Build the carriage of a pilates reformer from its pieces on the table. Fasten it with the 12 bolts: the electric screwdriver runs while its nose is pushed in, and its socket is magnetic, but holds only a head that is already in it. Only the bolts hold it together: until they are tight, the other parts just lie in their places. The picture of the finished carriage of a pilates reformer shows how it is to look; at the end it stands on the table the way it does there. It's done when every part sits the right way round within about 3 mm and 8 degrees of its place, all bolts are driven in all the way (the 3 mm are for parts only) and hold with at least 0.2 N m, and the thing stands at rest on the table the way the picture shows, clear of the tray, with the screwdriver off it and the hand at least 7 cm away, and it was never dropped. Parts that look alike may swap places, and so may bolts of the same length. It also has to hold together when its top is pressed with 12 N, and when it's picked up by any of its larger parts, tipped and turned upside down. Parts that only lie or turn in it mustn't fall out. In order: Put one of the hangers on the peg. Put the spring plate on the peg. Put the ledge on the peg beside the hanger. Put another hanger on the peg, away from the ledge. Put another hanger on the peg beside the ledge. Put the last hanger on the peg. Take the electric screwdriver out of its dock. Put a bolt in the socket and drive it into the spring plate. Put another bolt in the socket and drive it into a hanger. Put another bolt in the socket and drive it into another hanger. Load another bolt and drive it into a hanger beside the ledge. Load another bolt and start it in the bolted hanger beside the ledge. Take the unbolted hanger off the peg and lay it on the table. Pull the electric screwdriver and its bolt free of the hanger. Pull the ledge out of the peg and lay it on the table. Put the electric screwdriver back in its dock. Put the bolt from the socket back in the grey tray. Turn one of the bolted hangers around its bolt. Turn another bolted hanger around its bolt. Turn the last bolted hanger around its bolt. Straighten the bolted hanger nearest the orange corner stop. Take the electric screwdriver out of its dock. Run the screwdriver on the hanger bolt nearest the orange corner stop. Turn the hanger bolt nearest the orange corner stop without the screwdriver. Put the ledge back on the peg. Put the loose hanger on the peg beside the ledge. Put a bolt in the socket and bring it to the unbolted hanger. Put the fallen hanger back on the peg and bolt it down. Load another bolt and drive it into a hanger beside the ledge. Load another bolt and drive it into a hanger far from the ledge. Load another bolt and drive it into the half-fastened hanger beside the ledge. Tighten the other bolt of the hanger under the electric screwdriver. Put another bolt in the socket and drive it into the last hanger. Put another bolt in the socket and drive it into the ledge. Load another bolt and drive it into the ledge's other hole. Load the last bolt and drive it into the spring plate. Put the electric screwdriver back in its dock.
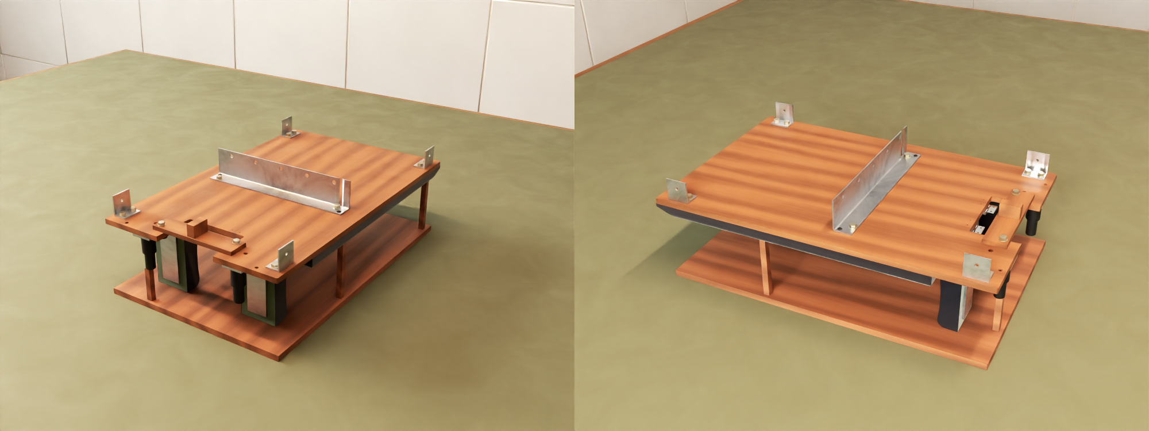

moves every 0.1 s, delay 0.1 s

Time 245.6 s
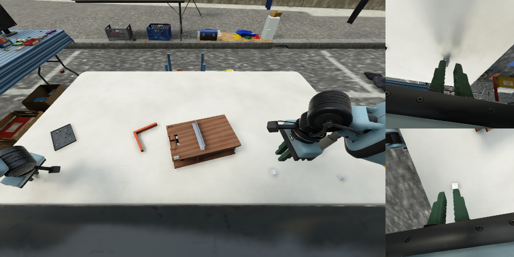C552 R574608305501600500499500600014e636558259 L332643300444583507487500401016e354549238

hold
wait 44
L500500500500499500500
L499501501500498500500
L497504502501496500500
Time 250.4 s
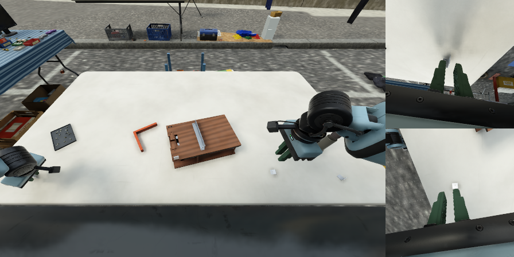C552 R574608305501600500499500600014e636558259 L332643301444583507487500401016e354549238

L495507502501494500500e502500512
L493508502500495500500
L492508501
L494508499
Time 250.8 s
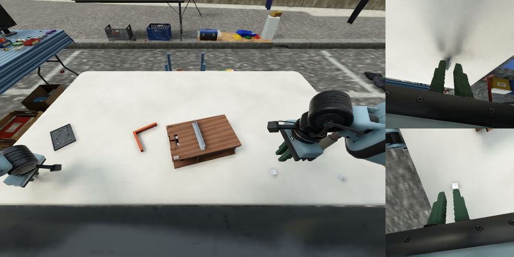C553 R576611303501600500498500600014e638561257 L332649296444583503495500400016e358552237

L496506499
L499503500
L500502500
hold
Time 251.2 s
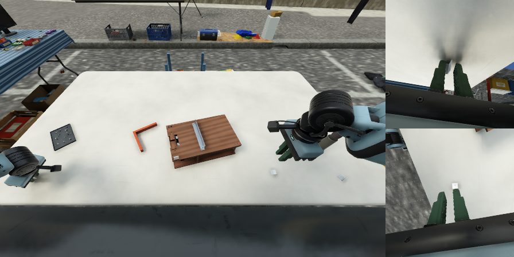C553 R576611303501600500498500600014e638561257 L330651296444583503495500400016e358553238

hold
L500500500500500500484
hold
hold
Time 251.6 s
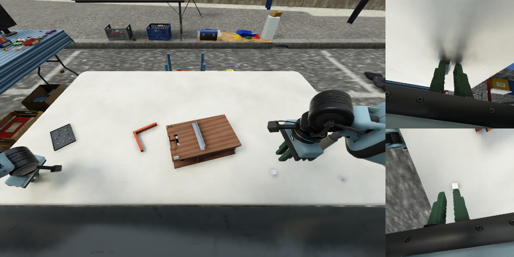C553 R576611303501600500498500600014e638561257 L330651296444583503495500400001e358553238

hold
hold
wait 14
L500498500
L500493500
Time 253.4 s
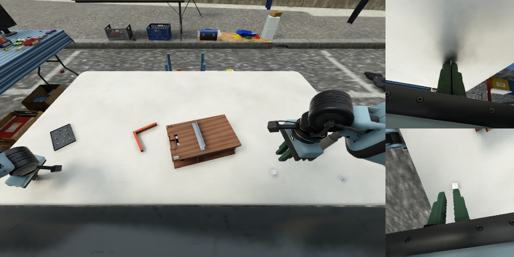C553 R576611303501600500498500600014e638561257 L330651296444583503495500400000e358553238

L501486500500500499500
L502477500
L505468501501499498500
L513461502501499496500
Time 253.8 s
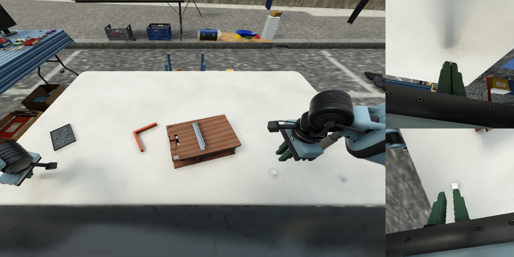C553 R576611303501600500498500600014e638561257 L332639296446584503496501400000e357550232

L520457503501499495500
L525456503502499494500
L530459504502499493500
L537465506502499492500
